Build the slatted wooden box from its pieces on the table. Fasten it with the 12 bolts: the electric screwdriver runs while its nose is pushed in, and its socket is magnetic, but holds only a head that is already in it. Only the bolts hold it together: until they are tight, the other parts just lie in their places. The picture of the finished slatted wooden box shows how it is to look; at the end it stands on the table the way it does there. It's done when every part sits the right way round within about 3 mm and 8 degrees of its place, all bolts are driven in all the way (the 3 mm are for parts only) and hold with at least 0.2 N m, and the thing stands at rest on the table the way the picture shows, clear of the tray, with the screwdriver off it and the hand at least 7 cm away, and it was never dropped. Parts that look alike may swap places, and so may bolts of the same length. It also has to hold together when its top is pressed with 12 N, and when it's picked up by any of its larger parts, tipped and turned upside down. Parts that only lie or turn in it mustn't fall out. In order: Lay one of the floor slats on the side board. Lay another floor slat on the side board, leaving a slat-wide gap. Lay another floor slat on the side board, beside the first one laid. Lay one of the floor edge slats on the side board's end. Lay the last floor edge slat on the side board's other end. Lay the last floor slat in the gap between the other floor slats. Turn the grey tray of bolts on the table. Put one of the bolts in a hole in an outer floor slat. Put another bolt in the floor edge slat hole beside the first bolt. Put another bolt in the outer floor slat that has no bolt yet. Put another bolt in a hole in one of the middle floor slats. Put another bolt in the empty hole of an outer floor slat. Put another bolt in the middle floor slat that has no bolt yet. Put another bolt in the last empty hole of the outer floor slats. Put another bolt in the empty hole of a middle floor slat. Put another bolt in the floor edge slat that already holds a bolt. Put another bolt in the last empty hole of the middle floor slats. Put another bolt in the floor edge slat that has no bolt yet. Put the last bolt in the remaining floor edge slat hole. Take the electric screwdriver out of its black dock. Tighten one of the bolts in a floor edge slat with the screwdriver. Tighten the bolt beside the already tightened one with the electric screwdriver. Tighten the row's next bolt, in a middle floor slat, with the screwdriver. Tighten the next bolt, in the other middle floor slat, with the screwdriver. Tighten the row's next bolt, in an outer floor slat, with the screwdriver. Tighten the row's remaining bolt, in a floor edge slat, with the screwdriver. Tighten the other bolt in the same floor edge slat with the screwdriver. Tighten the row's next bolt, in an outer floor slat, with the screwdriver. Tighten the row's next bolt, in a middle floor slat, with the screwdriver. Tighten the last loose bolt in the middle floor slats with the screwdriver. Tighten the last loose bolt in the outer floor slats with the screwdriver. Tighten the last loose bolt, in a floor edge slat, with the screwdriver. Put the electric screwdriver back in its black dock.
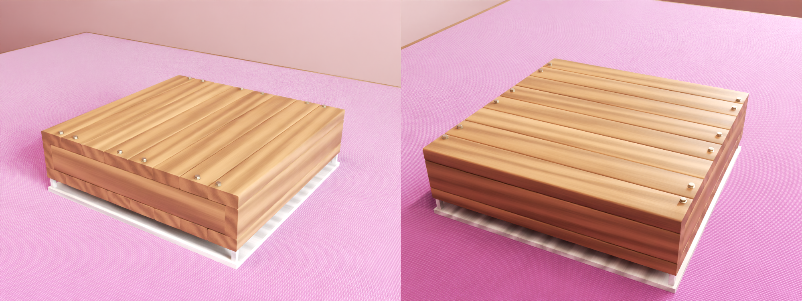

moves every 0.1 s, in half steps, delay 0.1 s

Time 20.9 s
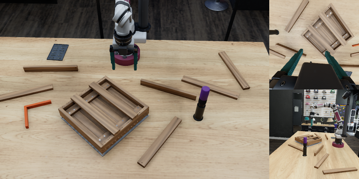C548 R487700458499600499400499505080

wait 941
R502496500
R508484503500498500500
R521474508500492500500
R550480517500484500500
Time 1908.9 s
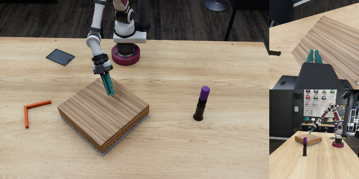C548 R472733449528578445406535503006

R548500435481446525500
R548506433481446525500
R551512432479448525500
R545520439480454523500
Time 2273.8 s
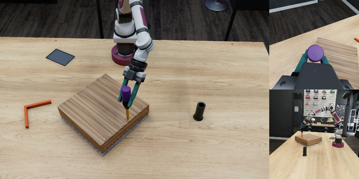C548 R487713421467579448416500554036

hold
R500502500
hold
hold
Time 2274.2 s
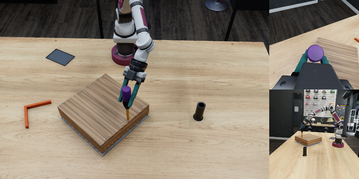C548 R487714421467579448416500554036

hold
hold
hold
hold
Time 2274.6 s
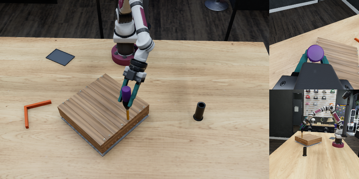C548 R487714421466579448416500554036

hold
hold
hold
hold
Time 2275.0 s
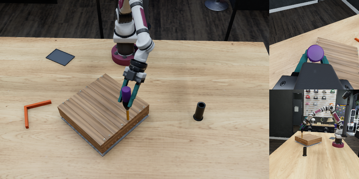C548 R487714421466579448416500554036

hold
hold
hold
hold
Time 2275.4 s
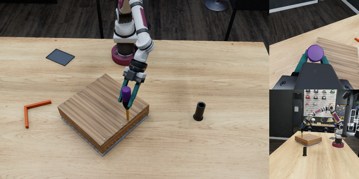C548 R487714421466579448416500554036

hold
hold
hold
hold
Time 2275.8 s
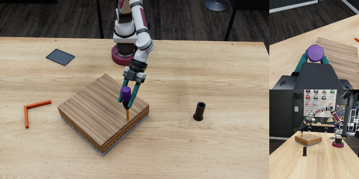C548 R487714421466579448416500554036

hold
hold
hold
hold
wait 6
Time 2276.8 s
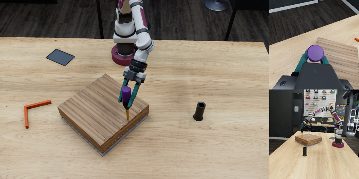C548 R487714421466579448416500554036

hold
hold
hold
hold
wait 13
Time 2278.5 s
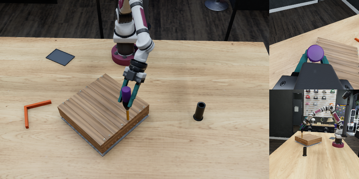C548 R487714421466579448416500554036

hold
hold
hold
hold
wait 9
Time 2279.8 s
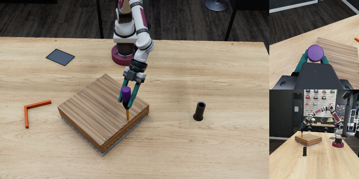C548 R487714421466579448416500554036

hold
hold
hold
hold
hold
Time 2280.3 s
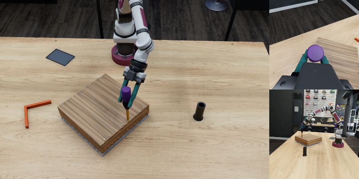C548 R487714421466579448416500554036

hold
hold
hold
hold
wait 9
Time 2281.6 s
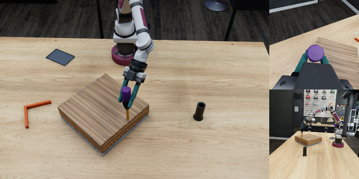C548 R487714421466579448416500554036

hold
hold
hold
hold
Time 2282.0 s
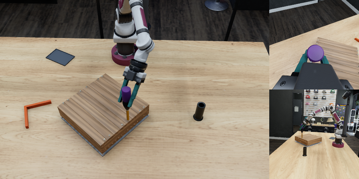C548 R487714421466579448416500554036

hold
hold
hold
hold
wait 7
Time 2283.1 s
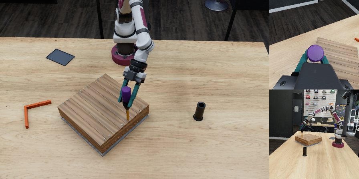C548 R487714421466579448416500554036

hold
hold
hold
hold
hold
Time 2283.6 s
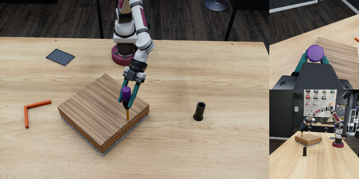C548 R487714421466579448416500554036

hold
hold
hold
hold
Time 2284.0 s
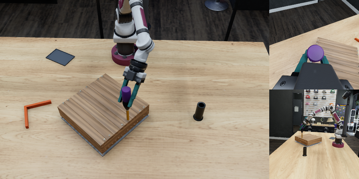C548 R487714421466579448416500554036

hold
hold
hold
hold
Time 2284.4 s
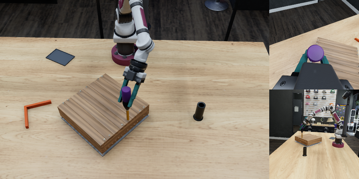C548 R487714421466579448416500554036

hold
hold
R500500500
R500502500
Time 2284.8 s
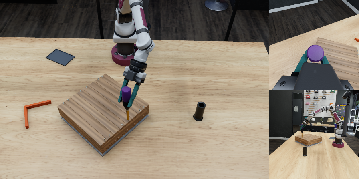C548 R487714421466579448416500554036

R500504500
R502506502
hold
R500508500
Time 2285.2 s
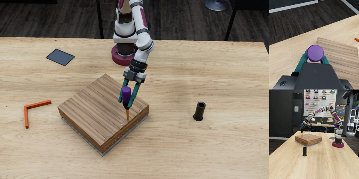C548 R487714421466579448416500554036

hold
hold
hold
R500508500
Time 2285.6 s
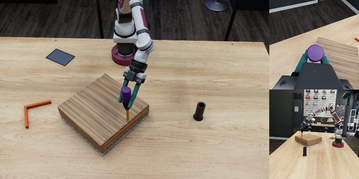C548 R487715421466579448416500554036

hold
hold
hold
hold
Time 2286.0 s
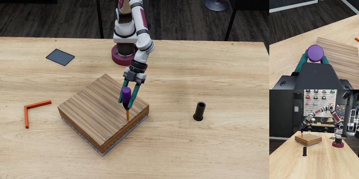C548 R487715421466579448416500554036

R500508500
hold
hold
hold
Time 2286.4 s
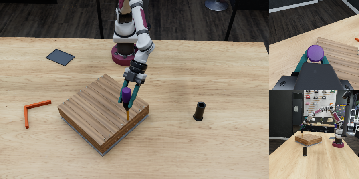C548 R487715421466579448416500554036

hold
R500508500
hold
hold
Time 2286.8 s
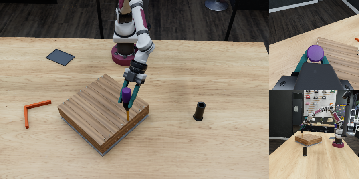C548 R488715421466579448416500554036

hold
hold
R500508500
hold
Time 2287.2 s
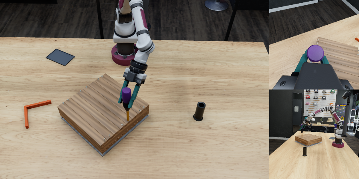C548 R488715421466579448416500554036

hold
hold
R500508502
hold
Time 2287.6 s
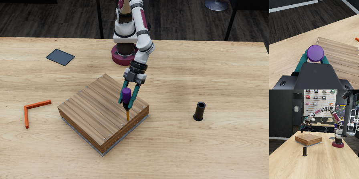C548 R488716421466579448416500554036

hold
hold
R500508500
hold
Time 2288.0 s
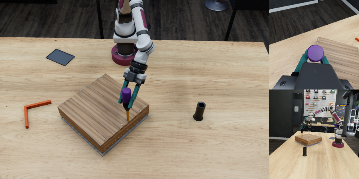C548 R488716421466579448416500554036

R500508500
hold
R500508502
hold
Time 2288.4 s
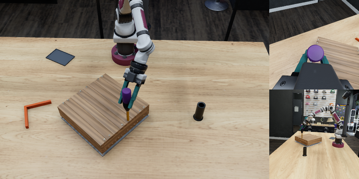C548 R488716421466579448416500554036

R500508500
hold
hold
R500508502
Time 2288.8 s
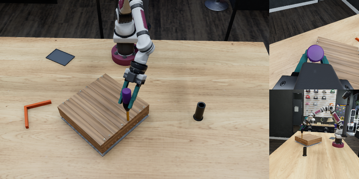C548 R488716421466579448416500554036

hold
hold
R500508500
hold
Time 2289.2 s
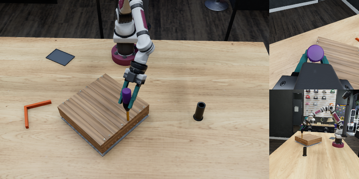C548 R488716421467579448416500554036

hold
R500510500
hold
hold
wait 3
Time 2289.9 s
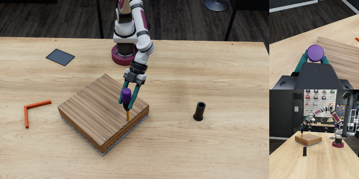C548 R488716421466579448416499554036

R500512500
hold
R500498500500500500500
hold
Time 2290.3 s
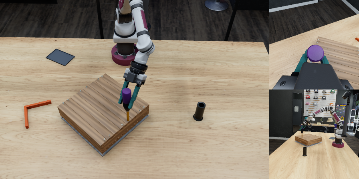C548 R488716421466579448416499554036

hold
hold
hold
hold
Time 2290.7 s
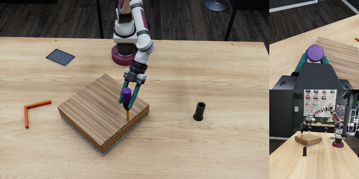C548 R488716421466579448416499554036

hold
hold
hold
hold
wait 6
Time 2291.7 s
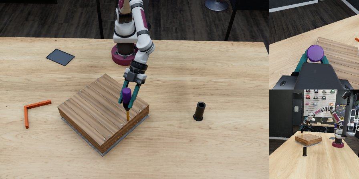C548 R488716421466579448416499554036

hold
hold
hold
hold
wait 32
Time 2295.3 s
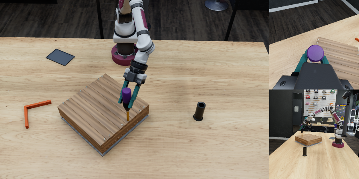C548 R488716421466579448416499554036

hold
hold
hold
hold
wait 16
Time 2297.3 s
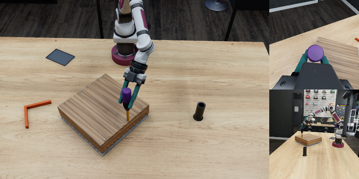C548 R488716421466579448416499554036

hold
hold
hold
hold
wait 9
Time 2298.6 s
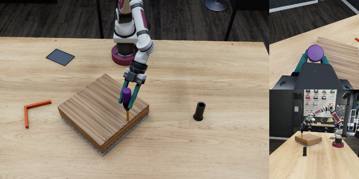C548 R488716421466579448416499554036

hold
hold
hold
hold
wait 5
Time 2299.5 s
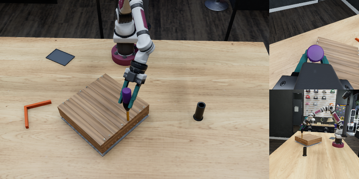C548 R488716421466579448416499554036

hold
hold
hold
hold
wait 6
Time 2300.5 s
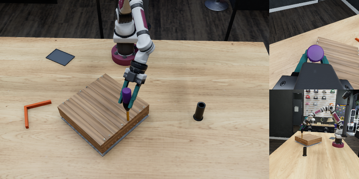C548 R488716421466579448416499554036

hold
R500500502
R500488502
R494476497
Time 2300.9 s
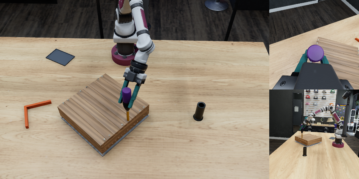C548 R488715421466579448416500554036

R479470480
R467478466
R471494468
R479502478498500502500
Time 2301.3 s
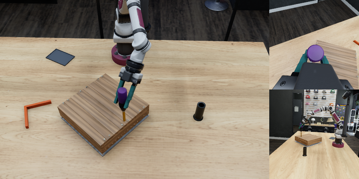C548 R483711416466579449416499554036

R490502490
R498500498498500500500
hold
hold
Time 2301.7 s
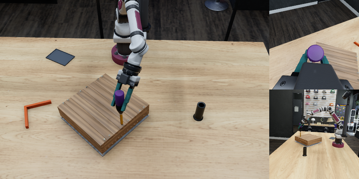C548 R481712414466578448416500554036

hold
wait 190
R500500500
R500504500
R500506500
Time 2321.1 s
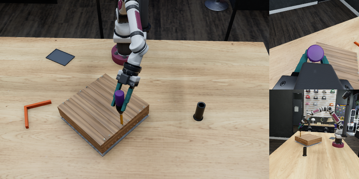C548 R481712414466578448416500554036

R502506500
R502504500
R500504500
R500506500
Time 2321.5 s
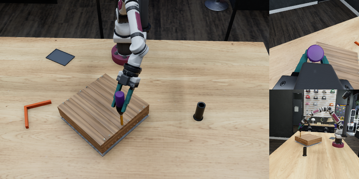C548 R481714414466578448416500554036

R500506500
hold
R500506500
R500508500
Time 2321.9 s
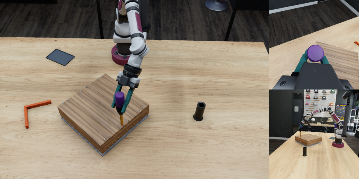C548 R481714414466578448416499554036

hold
hold
R500506500
hold
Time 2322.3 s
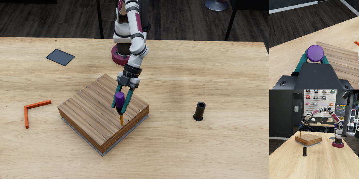C548 R481714414466578448416499554036

hold
R500506500
R500508500
hold
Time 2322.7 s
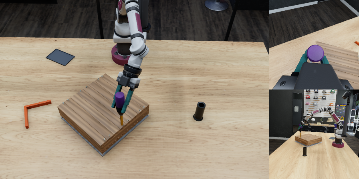C548 R481715414466578448416499554036

hold
hold
R500508500
hold
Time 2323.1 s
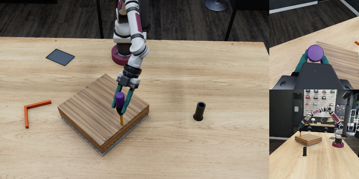C548 R481715414466578448416499554036

hold
hold
hold
R500508500
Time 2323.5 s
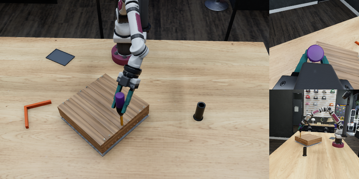C548 R481715414466578448416499554036

hold
hold
hold
R500508500
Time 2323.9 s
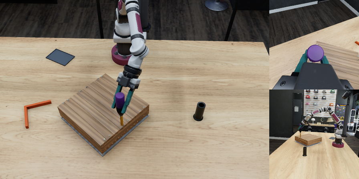C548 R481715414466578448416499554036

hold
hold
hold
R500508500
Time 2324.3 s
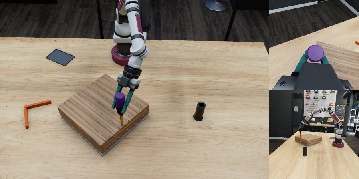C548 R481716414466578448416499554036

hold
hold
hold
hold
